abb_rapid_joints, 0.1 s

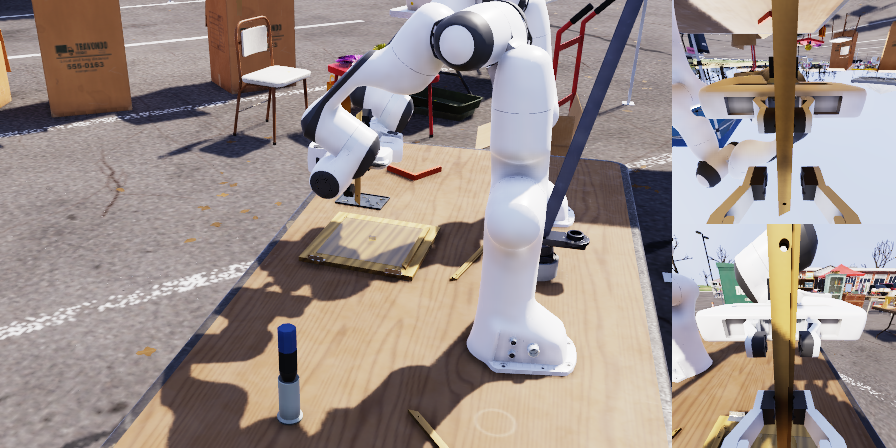R joints 13 10 9 141 109 78 27, 469 -10 258, 1 100 0, 100 -1 0, 13. L joints 0 3 21 143 106 77 33, 469 21 298, 1 -100 -2, 100 1 1, 28. Camera 34 1705 901, 25 -87 -43, -96 -28 0
T_ROB_R: MoveAbsJ [12.9,10.0,8.7,140.9,108.5,78.5,26.9], vmax, fine, tool0;
T_ROB_R: g_MoveTo 13.5;
T_ROB_L: MoveAbsJ [-0.1,3.1,20.6,142.5,106.0,76.6,32.5], vmax, fine, tool0;
T_ROB_L: g_MoveTo 28.4;

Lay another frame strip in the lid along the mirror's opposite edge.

T_ROB_R: g_MoveTo 11.6;
T_ROB_L: MoveAbsJ [0.6,3.6,21.2,142.0,107.0,75.7,32.3], vmax, fine, tool0;
